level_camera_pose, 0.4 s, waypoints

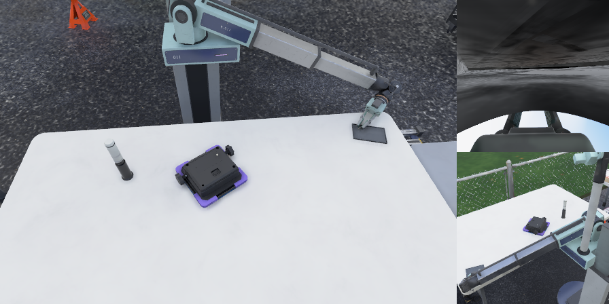R 627 929 875, -64 40 -66, 72 0 -70, 12. Base. Camera 949, 0 79 61, 100 0 0
R657732469436540434572500430012 B500500500

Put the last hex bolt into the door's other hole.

R657732469436541435572500430007
